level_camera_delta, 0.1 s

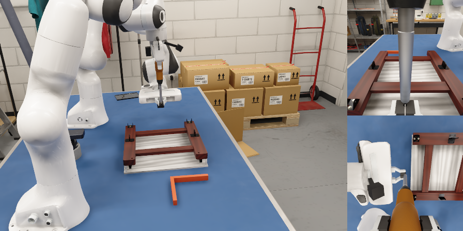R -72 298 1308, 4 100 1, 12 0 -99, 35. L -72 478 1319, 11 17 -98, -99 1 -11, 1. Camera 618, -1 38 93, 100 3 0

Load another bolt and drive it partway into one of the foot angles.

R500504500500500500465 L499500498484500499499
